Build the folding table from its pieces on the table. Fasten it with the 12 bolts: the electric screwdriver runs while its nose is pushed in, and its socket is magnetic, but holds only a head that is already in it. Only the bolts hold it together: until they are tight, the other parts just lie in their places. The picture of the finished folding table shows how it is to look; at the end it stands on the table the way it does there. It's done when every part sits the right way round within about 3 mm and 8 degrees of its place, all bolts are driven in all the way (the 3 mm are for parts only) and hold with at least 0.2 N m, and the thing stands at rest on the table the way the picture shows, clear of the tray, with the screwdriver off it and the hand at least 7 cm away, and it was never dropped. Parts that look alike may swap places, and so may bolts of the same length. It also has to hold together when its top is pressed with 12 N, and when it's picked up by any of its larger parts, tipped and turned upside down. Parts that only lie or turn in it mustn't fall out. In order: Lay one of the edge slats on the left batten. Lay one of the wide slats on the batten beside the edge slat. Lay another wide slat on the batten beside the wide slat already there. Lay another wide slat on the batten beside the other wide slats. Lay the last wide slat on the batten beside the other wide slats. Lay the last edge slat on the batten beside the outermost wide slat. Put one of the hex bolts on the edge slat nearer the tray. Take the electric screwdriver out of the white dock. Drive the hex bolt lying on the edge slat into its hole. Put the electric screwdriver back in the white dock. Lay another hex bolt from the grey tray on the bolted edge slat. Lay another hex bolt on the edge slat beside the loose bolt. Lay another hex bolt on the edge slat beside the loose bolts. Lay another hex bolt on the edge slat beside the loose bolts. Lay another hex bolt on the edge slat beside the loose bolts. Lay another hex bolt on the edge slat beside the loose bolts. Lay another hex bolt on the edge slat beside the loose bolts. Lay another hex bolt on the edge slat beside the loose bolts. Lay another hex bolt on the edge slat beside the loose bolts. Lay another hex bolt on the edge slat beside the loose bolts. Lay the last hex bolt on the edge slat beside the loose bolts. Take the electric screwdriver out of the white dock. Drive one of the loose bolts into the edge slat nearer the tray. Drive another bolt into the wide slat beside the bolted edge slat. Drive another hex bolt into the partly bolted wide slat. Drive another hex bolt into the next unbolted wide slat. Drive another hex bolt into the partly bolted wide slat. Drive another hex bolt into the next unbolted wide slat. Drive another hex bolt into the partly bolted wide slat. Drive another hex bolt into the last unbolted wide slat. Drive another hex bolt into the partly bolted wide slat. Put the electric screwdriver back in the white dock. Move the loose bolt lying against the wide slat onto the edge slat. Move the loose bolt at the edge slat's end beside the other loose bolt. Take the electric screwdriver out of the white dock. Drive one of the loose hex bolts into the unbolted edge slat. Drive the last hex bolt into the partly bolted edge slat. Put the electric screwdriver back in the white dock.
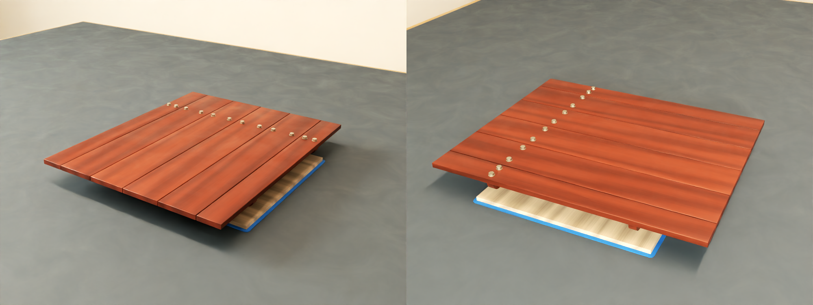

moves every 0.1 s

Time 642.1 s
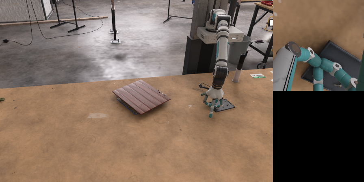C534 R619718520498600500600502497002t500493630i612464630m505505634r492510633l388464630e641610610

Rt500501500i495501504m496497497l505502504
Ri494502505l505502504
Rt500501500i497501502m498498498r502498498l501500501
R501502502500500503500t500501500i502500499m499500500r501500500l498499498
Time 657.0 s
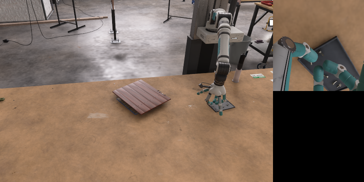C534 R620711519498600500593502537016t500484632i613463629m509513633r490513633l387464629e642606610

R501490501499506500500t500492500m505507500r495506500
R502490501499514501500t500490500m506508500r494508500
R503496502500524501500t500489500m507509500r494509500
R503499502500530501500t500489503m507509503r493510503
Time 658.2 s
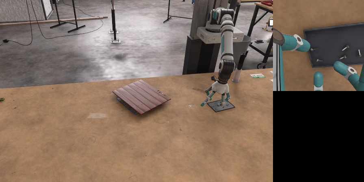C534 R624708521495600499569503427056t500464637i613463629m521529637r479529637l387464629e645600611

R503498503498533501500
R503499502498533501500
R503500502497533501500
R503500503497533501500
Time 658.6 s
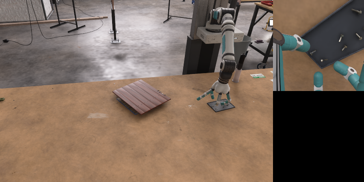C534 R625708521493600499526501404056t500464637i613463629m521529637r479529637l387464629e646599611

R504499503497533501500
R504499502497533501500
R504499502497533501500
R503499503497533501500
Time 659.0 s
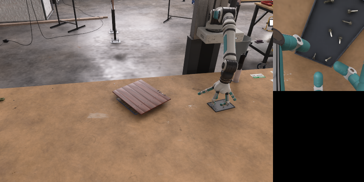C534 R626708522491600499478497403056t500464637i613463629m521529637r479529637l387464629e647598611

R503499503497533501500
R503499502497533501500
R503498502496533501500
R503498503496533501500
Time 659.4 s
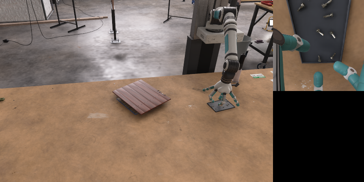C534 R628708523489599499434493425056t500464637i613463629m521529637r479529637l387464629e648597611

R503498503496533501500
R503500503496533501500
R504500502496533501500
R504499503496532501500
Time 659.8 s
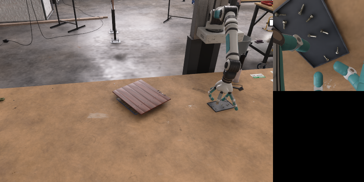C534 R629708523488599500407488465056t500464637i613463629m521529637r479529637l387464629e650596612

R504499503496530501500
R502501502497522501500
R501504501498514501500
R500504501499507500500
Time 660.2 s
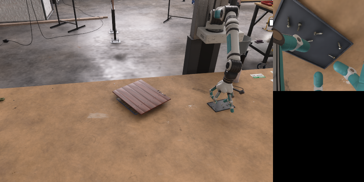C534 R630709524486599500401486499056t500464637i613463629m521529637r479529637l387464629e650596612

hold
hold
R500499501500500500500
hold
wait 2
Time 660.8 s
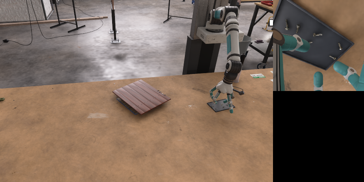C534 R630710524487599500401487501056t500464637i613463629m521529637r479529637l387464629e650596611

R500503501
R500510501
R500512500
R500509500
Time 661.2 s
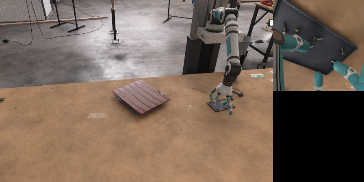C534 R630714524487599500401487501056t500464637i613463629m521529637r479529637l387464629e650599611

R499504501
R498502503
R496500504
R495499505
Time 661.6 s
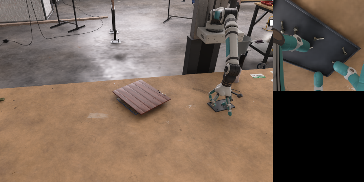C534 R629715525487599500401487501056t500464637i613463629m521529637r479529637l387464629e650599611

R495499505
R495499506
R494499505
R494498503
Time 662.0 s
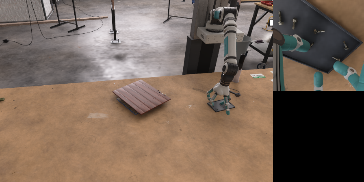C534 R627715526487599500401487501056t500464637i613463629m521529637r479529637l387464629e649598611

R494499503
R494499502
R494498502
R496495501
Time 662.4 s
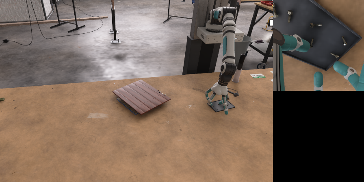C534 R624715527487599500401487501056t500464637i613463629m521529637r479529637l387464629e647597611

R498489501
R500483501
R509478497499500498500t500497503m502503504r498503504
R523476491500500495500t500493508m504506508r496506508
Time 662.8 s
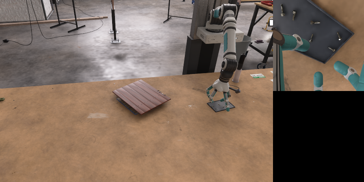C534 R627707526489599499401489501060t500462639i613463629m523531640r477531640l387464629e648593613

R532476488500500493500
R533478487500500493500
R529481488500500493500
R522486491500500494500
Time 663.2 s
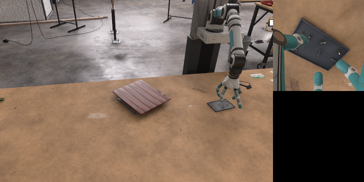C534 R640699520498600500400498501070t500457645i613463629m526535645r474535645l387464629e652593612

R513492496
R505496499
hold
hold
hold
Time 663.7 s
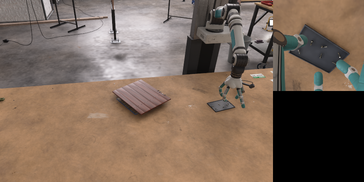C534 R643698519500600500400500501070t500457645i613463629m526535645r474535645l387464629e653593612

hold
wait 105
R499499501500498500500t500503497m498497497r502497497
R498499502500492500500t500505494m497496494r503496494
R496499503500485500500t500507492m496494492r504494492
